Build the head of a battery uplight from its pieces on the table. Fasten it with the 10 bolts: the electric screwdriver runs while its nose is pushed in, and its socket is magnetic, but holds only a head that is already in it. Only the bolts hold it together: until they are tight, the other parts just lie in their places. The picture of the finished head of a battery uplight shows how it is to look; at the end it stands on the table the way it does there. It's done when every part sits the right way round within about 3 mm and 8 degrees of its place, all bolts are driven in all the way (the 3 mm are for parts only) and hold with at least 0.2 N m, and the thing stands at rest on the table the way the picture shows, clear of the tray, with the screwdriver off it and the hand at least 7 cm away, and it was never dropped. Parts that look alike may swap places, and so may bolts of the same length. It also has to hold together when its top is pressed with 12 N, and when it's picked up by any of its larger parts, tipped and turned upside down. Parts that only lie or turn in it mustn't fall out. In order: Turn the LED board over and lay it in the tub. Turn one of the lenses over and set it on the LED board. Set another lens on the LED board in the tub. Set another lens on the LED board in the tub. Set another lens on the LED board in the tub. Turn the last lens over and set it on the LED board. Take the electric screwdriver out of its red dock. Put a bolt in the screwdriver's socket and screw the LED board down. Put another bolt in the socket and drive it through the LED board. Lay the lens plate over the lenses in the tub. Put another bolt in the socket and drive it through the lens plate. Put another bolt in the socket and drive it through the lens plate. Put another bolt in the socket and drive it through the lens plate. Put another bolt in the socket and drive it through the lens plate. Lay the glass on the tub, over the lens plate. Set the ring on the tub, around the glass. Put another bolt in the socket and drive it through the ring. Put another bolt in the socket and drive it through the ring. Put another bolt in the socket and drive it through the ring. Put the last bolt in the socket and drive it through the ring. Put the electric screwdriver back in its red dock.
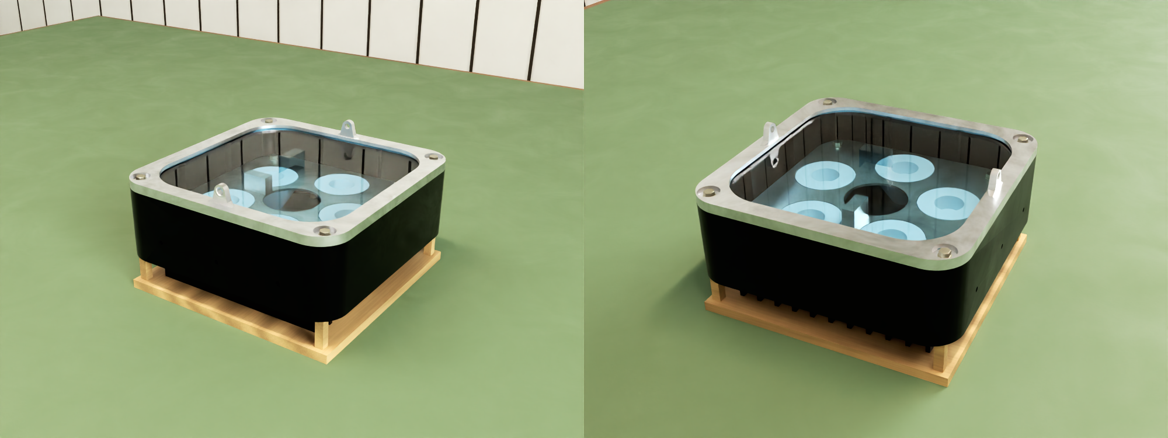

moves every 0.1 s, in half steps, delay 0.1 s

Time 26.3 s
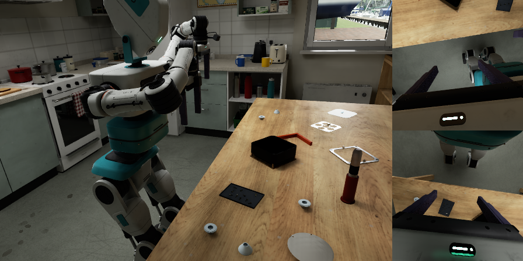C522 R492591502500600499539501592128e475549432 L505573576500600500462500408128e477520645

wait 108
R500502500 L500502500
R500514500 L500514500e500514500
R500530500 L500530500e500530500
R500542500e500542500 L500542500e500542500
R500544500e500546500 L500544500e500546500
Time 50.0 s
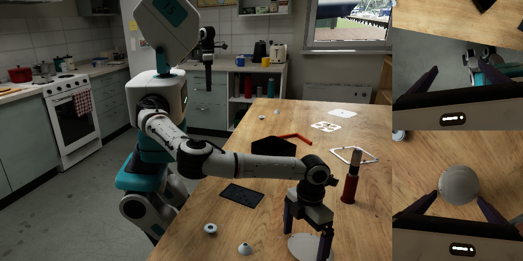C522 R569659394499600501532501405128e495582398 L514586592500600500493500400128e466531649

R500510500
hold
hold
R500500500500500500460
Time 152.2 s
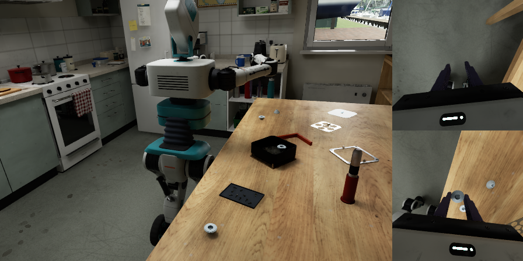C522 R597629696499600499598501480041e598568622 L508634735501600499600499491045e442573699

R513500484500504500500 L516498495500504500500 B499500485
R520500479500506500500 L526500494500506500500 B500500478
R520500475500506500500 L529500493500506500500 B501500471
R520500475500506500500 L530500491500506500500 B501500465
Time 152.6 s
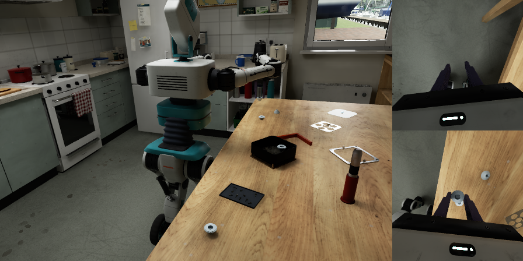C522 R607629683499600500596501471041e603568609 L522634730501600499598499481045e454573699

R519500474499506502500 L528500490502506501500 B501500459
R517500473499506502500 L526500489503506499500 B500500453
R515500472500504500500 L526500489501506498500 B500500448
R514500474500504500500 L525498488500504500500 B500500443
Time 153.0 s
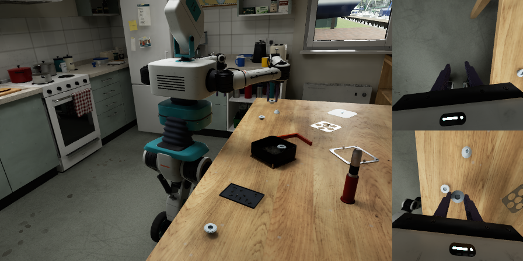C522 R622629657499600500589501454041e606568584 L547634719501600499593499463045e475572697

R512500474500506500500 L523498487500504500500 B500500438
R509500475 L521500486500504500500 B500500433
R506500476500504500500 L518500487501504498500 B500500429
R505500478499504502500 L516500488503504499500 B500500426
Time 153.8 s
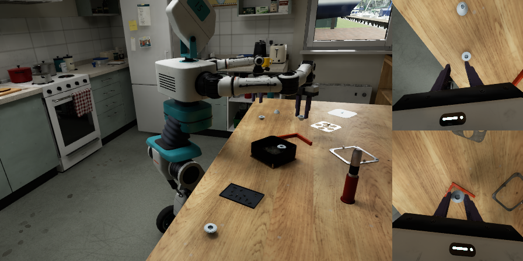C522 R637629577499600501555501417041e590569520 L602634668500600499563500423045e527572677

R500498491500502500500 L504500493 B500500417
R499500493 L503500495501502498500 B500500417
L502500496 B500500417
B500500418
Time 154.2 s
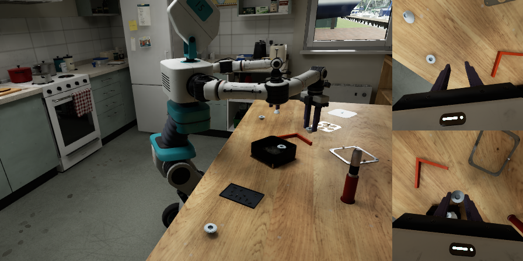C522 R628629535499600501531501405041e568569492 L618634631500600500541500409045e548571659

R501500503 L500500504 B500500420
R502500505 L499500506500498500500 B500500422
R504498509 L500500509 B500500424
R506498510500498500500 L500500509498498499500 B500500427
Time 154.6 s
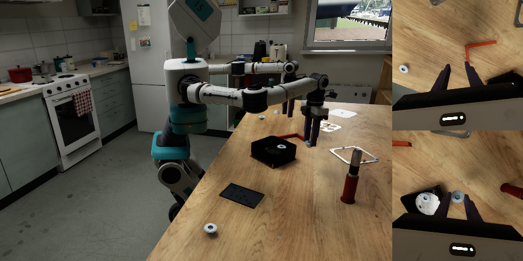C522 R611629500499600501508501400041e542569473 L624634596500600500518500402045e563572640

R508500511500496500500 L500500513498498499500 B500500431
R510500515 L499500515500496500500 B500500435
R512500516500496500500 L501500519 B500500440
R514500517 L503500520500496500500 B500500445
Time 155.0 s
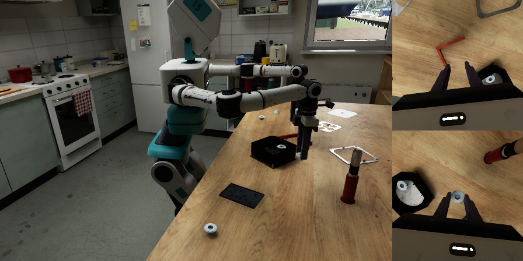C522 R593629477499600502490502400041e520569463 L623634569500600500500500400045e573572626

R516500520498496499500 L504500522 B500500450
R519500519498496499500 L503500524500496500500 B500500456
R519500519500494500500 L505500525500494500500e509496530 B500500462
R521500520500494500500 L505500525499494502500 B500500468
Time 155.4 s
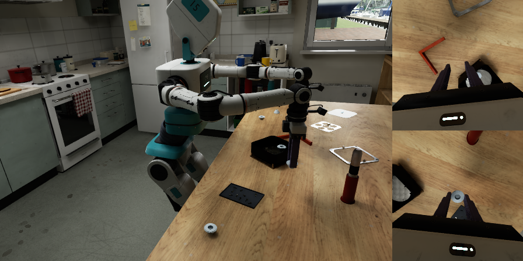C522 R581629465500600501480501402041e507569460 L620634554500600500490500400045e579572617

R524498520500494500500 L505500528499494502500 B500500474
R524498520500494500500 L507500529500496500500 B500500481
R524500522500494500500 L507500529500494500500 B500500488
R526500523500494500500 L508500532500494500500 B500500494
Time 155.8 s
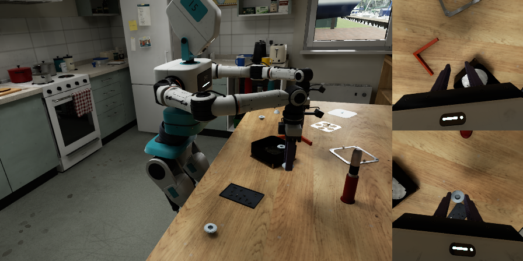C522 R578629463500600502478501402041e504568462 L619634551500600500488500401045e583572617

R525500520500496500500 L509500530500494500500
R522500519498496499500 L506500523
R514500512 L503500515500498500500
R506500506500498500500 L501500510500498500500
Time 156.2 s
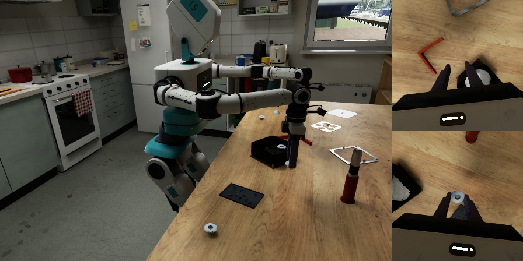C522 R583629467500600501481501402041e508568465 L621633556500600499491499400045e584573622

hold
R500500500
hold
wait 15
R500500504 L500500504500500500504
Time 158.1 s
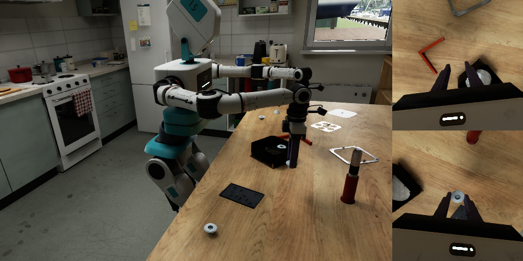C522 R583629467500600501481501402041e509568465 L621633556500600500491500400045e585573622

R501500514500504500500 L499502515500498500500
R501500528500512500500 L497504530500496500500
R500500550500518500500 L493508551500494500500
R501502569500524500500 L490508569500492500500
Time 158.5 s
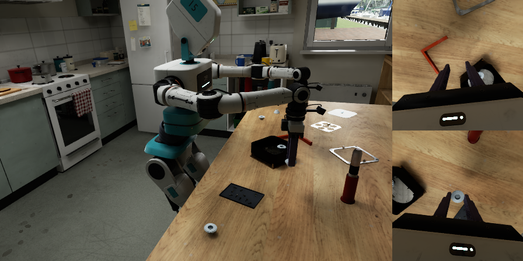C522 R583629473500600501474501404041e509568465 L620634563500600500494500400049e586575630

R505502584500530500500 L487510588499490502500
R506502594500534500500 L485512599499488502500
R505502600500536500500 L483512600501486503500e489506601
R505500600502538501500 L481514599501488503504
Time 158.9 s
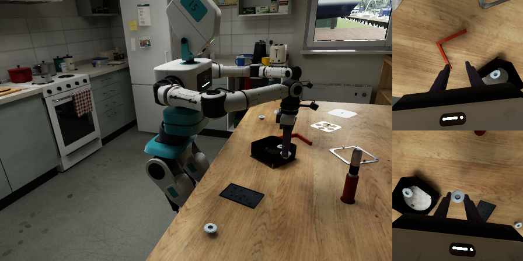C522 R584630494500600500451500413040e514568469 L617637584500600499503499400049e585577652

R505502600502538501500 L483514600502488501500
R505504600500536500500 L484514601502488501500
R507500601501536498500 L488510603501488503500
R505498600501536498500 L487512604501488503500
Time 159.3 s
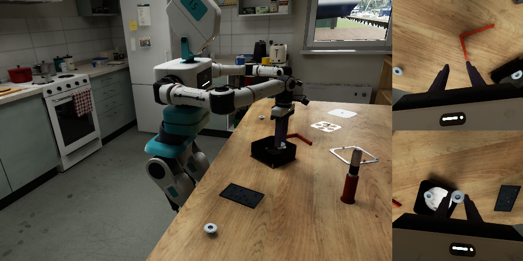C522 R585630516501600500428501430040e522568477 L613640606500600499512499401053e578579673

R505500600500538500500 L486512602500488500500
R504502598500536500500 L484512601500486500500
R504506593502534501500 L483510602502486501500
R504512582503532499500 L482512601501488503504
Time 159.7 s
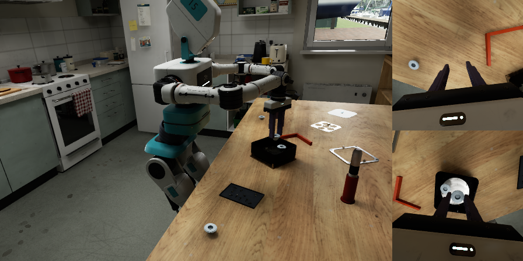C522 R586630538501600500412501452041e530568489 L610642629501600499522499403053e567578691

R503526563501526498500 L482512601501488503500
R501538544500518500500 L483512602502488501500
R501546523500510500500 L484514601502488501500
R500550509 L485516596500488500500
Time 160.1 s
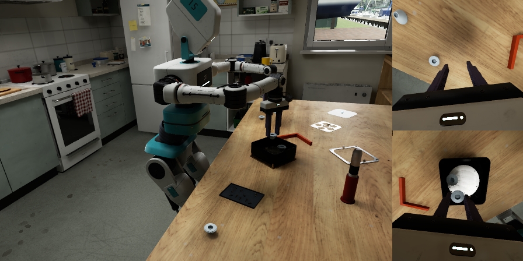C522 R586638548501600500406501466041e534572496 L606645651500600499531499405057e552575704

R499542502 L486520585500490500500
R498532499 L489524571500492500500
R501522498 L492526553502494501500
R501514498 L495526534502496501503e485504508
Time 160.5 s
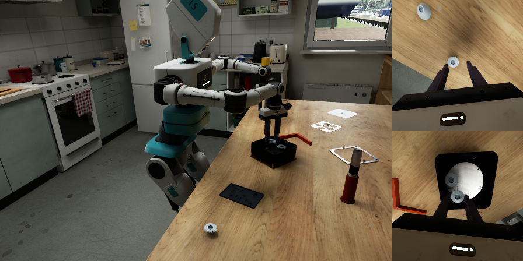C522 R586646549501600500406501466041e534576496 L604650667500600499537499407057e542571710

L500522513
R500500500 L501514503
L501506498
L500502500500500500496
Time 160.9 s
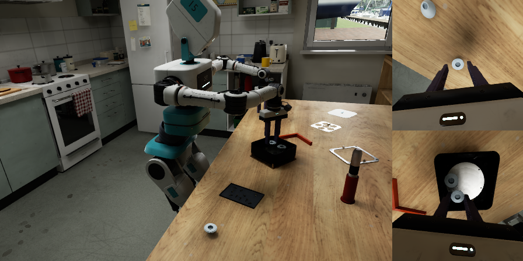C522 R586646548501600500406501466041e534577496 L604653669500600499538500407060e542572710

hold
hold
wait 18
L500502500
R500504500 L500506500
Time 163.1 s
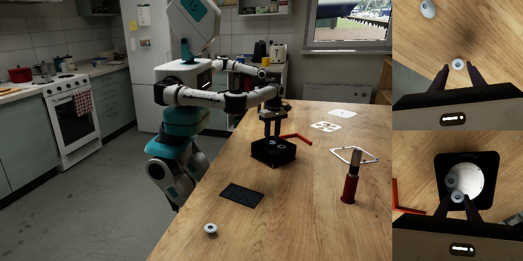C522 R586646549501600500406501466041e534577496 L604654669500600499538499407056e542572710

R500508500 L500508500
R500510500 L501512498
R501510503 L499516497501498498500
R501508503 L499518497
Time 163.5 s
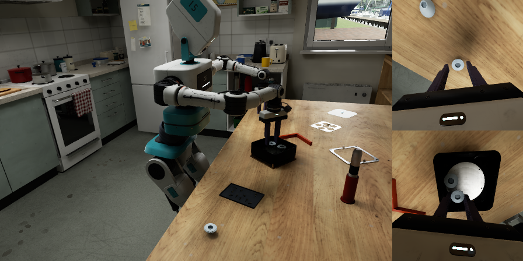C522 R586648549501600500406501466041e534578496 L604656669500600500538500408056e542573710

R500504500 L500514500
L500510500
R500504500 L500506500
hold
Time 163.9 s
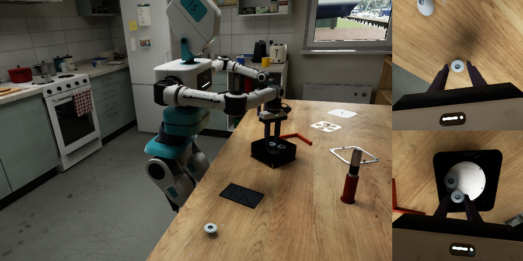C522 R586649549501600500406501466041e534578496 L603659669500600500539500408056e542573710

hold
L501500498500500500460
L501500498500500500460
L500500500500500500460
L500500500500500500460
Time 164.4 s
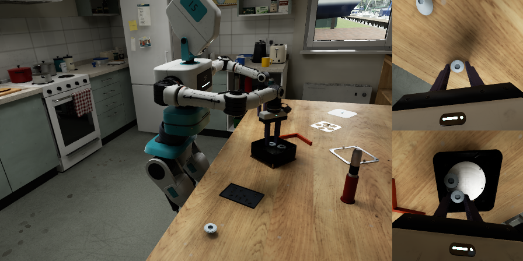C522 R586649549501600500406501466041e534578496 L604659669501600500539500408041e542573710

L500500500500500500490
L500500500500500500490
L502500501500500500490
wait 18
R500502500 L500496500
R500500500 L500488500
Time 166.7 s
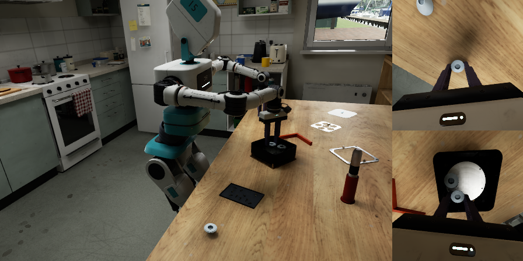C522 R586649549501600500406501466041e534578496 L604658669501600500539500408040e542573710

L500476500
L500468500
L500464500
R500500500500502500514 L500464500
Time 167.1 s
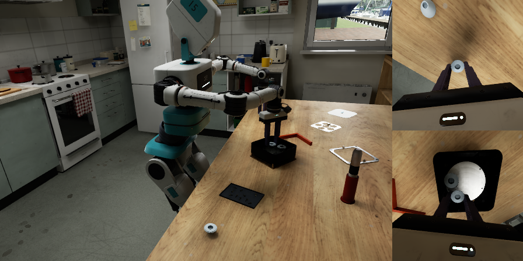C522 R586649549501600500406501466041e534578496 L604652669501600500539499408040e541572710

R500500500500502500505 L500472500
R500500500500500500500 L500482500
L500492500
hold
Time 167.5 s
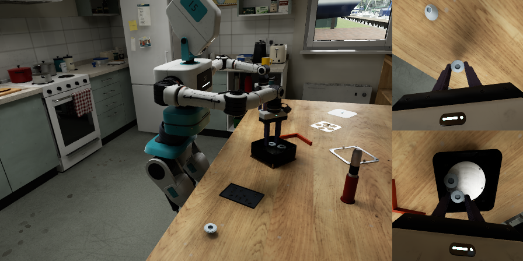C522 R586649549501600500406501467046e534578496 L604647669501600500539500408040e541572710

hold
L500500500
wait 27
R500498500 L498498492500502500500
R500492500 L495496479
R500480500 L491492461500504500500
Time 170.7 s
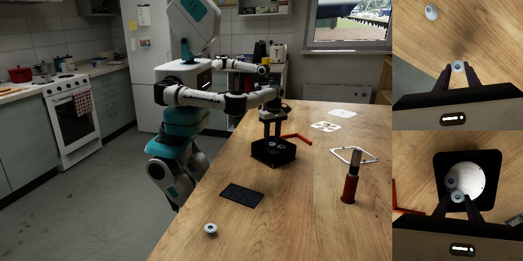C522 R586648549501600500406501466046e534578496 L603647668501600500538500408040e541572710

R500466500 L488490441500508500500
R498454495 L484486423499510502500
R493446487500502500500 L479484409499510502500e543508475
R482450474500506500500 L475484403500512500500
